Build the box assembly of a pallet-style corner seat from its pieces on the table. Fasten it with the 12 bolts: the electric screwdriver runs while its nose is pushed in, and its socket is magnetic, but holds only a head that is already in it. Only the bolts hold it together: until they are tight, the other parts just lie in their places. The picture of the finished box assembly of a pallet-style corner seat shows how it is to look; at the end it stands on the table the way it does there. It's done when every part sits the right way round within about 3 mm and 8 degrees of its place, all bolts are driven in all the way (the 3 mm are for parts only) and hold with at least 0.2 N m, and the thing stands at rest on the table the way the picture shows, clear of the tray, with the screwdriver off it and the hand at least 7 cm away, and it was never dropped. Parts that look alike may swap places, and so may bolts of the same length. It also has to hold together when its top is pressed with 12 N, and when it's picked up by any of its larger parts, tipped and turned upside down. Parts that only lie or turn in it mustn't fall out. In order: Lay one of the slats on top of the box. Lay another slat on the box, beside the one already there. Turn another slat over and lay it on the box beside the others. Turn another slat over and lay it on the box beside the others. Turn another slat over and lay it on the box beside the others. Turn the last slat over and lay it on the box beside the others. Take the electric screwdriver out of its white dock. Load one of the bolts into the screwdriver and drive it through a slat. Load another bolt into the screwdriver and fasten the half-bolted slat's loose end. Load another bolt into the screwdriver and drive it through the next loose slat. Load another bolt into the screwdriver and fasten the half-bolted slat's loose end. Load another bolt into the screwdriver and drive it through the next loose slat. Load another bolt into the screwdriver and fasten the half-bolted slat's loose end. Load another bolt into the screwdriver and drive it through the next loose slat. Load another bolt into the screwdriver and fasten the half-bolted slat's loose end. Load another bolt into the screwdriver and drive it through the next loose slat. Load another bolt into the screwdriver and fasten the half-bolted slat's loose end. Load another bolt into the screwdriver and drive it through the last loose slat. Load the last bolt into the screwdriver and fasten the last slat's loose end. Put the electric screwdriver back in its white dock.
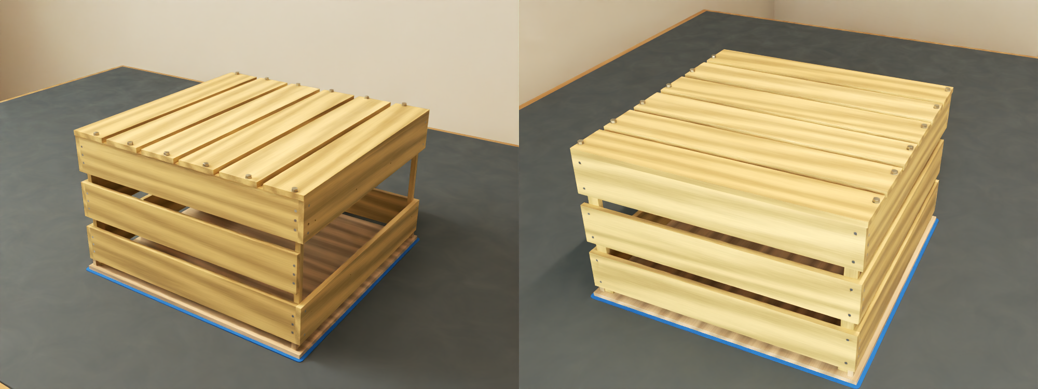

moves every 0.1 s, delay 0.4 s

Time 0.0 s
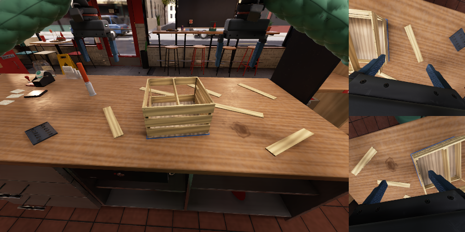C539 R552537366500600500400500504110e657536323 L427537383500600500400500504110e335537317 E503538

R501499499 L501498499
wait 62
R501498498
R501495498 L501496498
R501492499e498496502 L501491498e503495504
R500488499 L501487499e502489504
R500484499 L501483499e502485504
R501481498 L501481498e502483503
R501477498e498484503 L500477499e503480503
R501474499e498480503 L500473499e503477504
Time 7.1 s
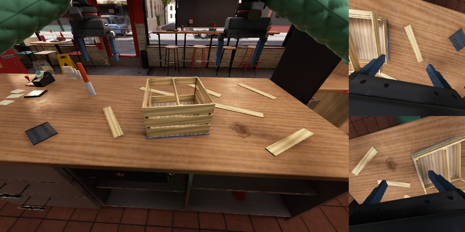C539 R552536366500600500400500504110e657536322 L427537383500600500400500504110e335537317 E503538

R501470499e498474503 L501469499e503473505
R501468499e499472503 L501468498e503471505
R501466499e499470503 L501465498e502468505
R501464499e499468504 L501463499e502466505
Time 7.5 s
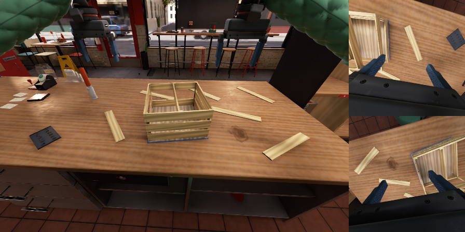C539 R552536365500600500400500504110e657536322 L427537383500600500400500504110e335537316 E503538

R501462498e499466505 L501463499e502465506
R501461498e500464505 L501460499e501463507
R500461498e501463506 L501460498e500462507
R501460499e501462508 L501459498e499461508
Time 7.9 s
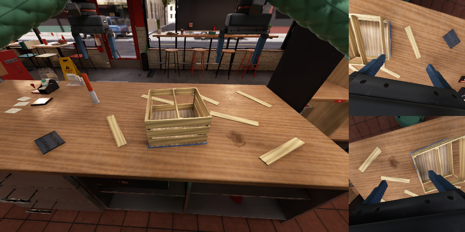C539 R552534365500600500400500504110e657532322 L427535383500600500400500504110e335533316 E503538

R501458499e502461509 L501458499e498459510
R501461498e503462510 L501461499e497461511
R501462499e504462511 L502461498e496461512
R501463499e505463513 L502463498e495462513
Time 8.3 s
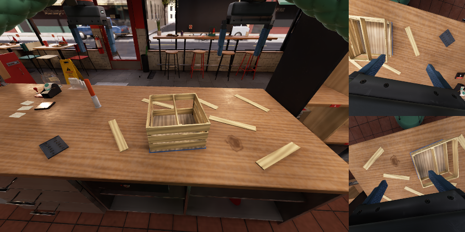C539 R552527365500600500400500504110e656527321 L427528383500600500400500504110e336528315 E503538

R501464498e506464514 L501464499e494463514
R501467498e507465515 L500466499e493464514
R501468499e507466516 L500467499e492465515
R501472499e508470517 L501472498e491469516
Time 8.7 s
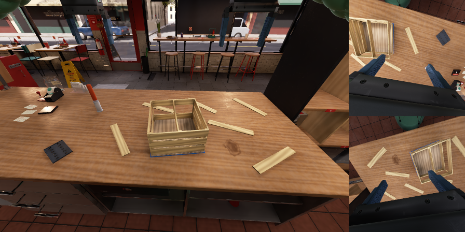C539 R552520365501600499400501504110e655521319 L427521383500600500400500504110e337522314 E503538

R501474499e508471518 L501474498e491471517
R501479498e509475518 L501478498e490475517
R501482498e509478518 L501481499e491477517
R501486498e509483517 L501485498e491482517
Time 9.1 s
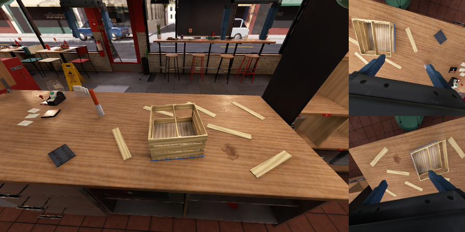C539 R552516365501600500400501504110e654518318 L427517383500600500400500504110e338518313 E503538

R501488499e508486517 L501488498e491486516
R501493498e507491516 L501493498e492490516
R501497498e506496515 Le494494515
Re505499513 Le495497514
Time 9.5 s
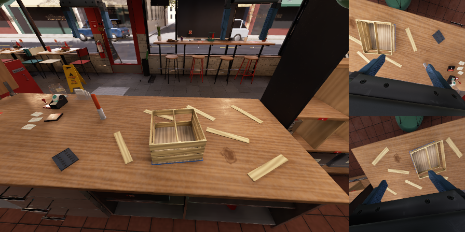C539 R552517365501600500400501504110e655518319 L427518383500600500400500504110e338519313 E503538

Re504500513 Le496499513
Re504498511 Le497497512
Re503501509 Le498499511
L501498498
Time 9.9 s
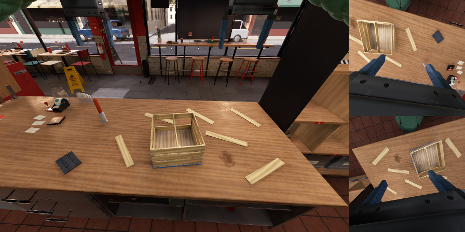C539 R552523365501600500400501504110e656523320 L427523383500600500400500504110e337524314 E503538

E498508
E493526
E488542
E488542
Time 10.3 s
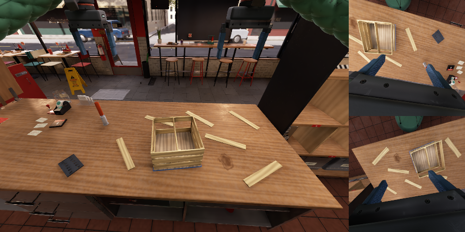C539 R552531365500600500400500504110e657531321 L427532382500600500400500504110e335532315 E503538

hold
hold
hold
hold
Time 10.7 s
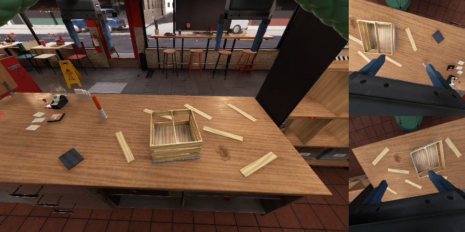C543 R549531367500600500400500502110e655531325 L424532381500600500400500502110e333531312 E502542

hold
hold
hold
hold
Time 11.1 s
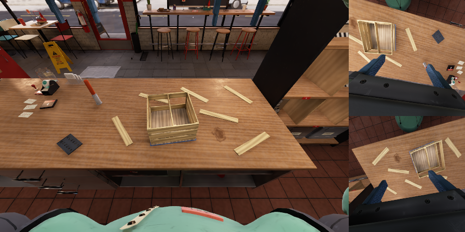C549 R545529369500600500400500499110e652529330 L419530380500600500400500499110e331529308 E500548

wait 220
R501501501
R501504505500501500500e499499501
R501510512500504500500e501491496
R501517518500508500500e503484493
R500525523501514500500e502481492
R500532528501520500460e499477493
R500538530501525500500e496488499
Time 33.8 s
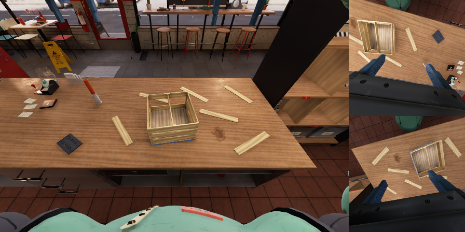C549 R545530370500600500400500499110e652528330 L419530380500600500400500499110e331529308 E500548

R500539531501528500500
R500542531501530501500e491513513
R500542530501530501500
R500541529501530500500
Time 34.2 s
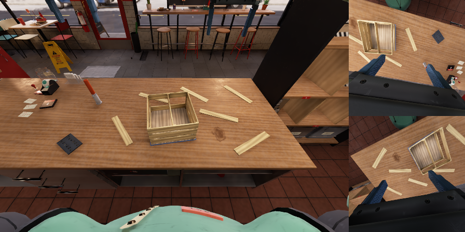C549 R545541381501600499402501519110e653519326 L419530380500600500400500499110e331529308 E500548

R500540528501530500500
R500541528501531500500e487515517
R499541528501531500500
R499541529501531500500
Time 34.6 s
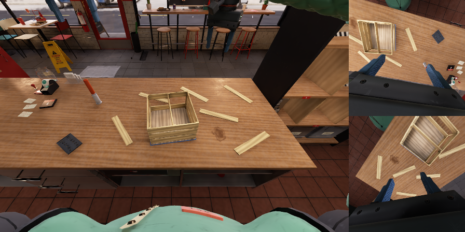C549 R544558394500600499419501558070e651521328 L419529380500600500400500499110e331529308 E500548

R500541529501530500500
R500541529501530500500e482517518
R500542529501531500500
R500541528501531500500
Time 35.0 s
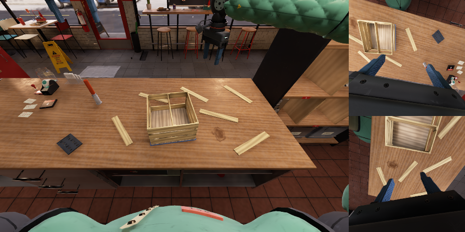C549 R544577407501600499453501588070e647527334 L419530380500600500400500499110e331529307 E500548

R500542529501530500500
R500543529501530501500e477522519
R499542528501530501500
R500537524501528500500
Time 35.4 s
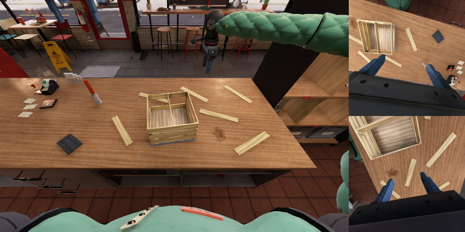C549 R544595420501600499496501600070e642533339 L419530380500600500400500499110e331529307 E500548

R499530520501523500500
R500523515501518500500
R500515509501512500500
R501507504500506500500
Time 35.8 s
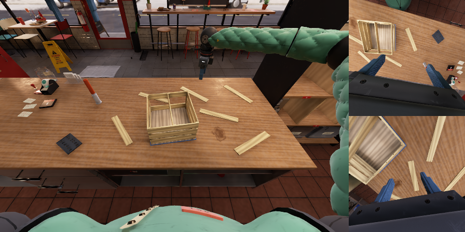C549 R543613432500600499540501592070e635540345 L419529380500600500400500499110e331529307 E500548

hold
hold
hold
R501499499
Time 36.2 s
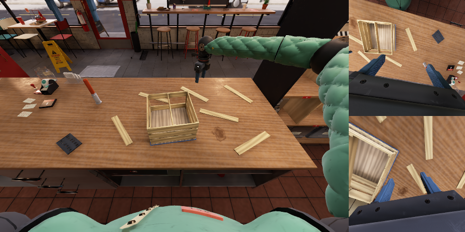C549 R543624439501600499564500577070e630546349 L419529379500600500400500499110e331529307 E500548

hold
B502499500
B507497500
B512495500
B516494500
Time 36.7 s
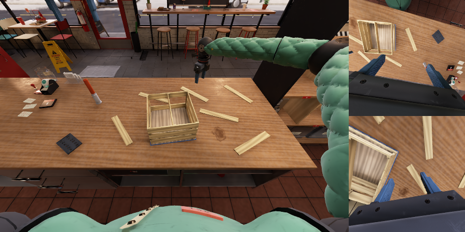C549 R543625440501600499565500576070e630546349 L419529380500600500400500499110e331529307 E500548

B519492500
B522490500
B525490500
B526489500
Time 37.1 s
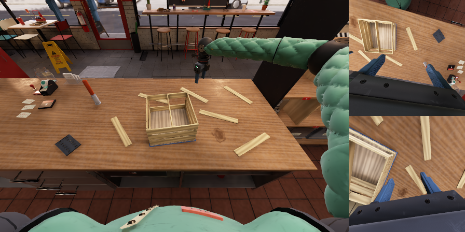C549 R543624441501600499565500576070e629547350 L420529380500600500400500499110e332529308 E500548

B526489500
B525490500
B524490500
B522490500
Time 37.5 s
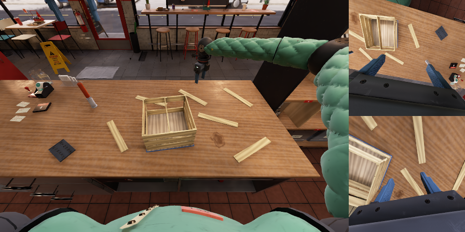C549 R543625440500600499565500576070e629547348 L420529380500600500400500499110e331529306 E500548

B519492500
B515494500
B510496500
hold
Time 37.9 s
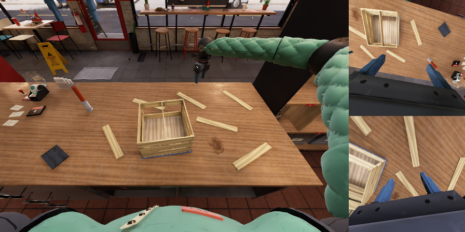C549 R543625440501600499565500576070e629546348 L419529379500600500400500499110e331529306 E500548

hold
hold
hold
hold
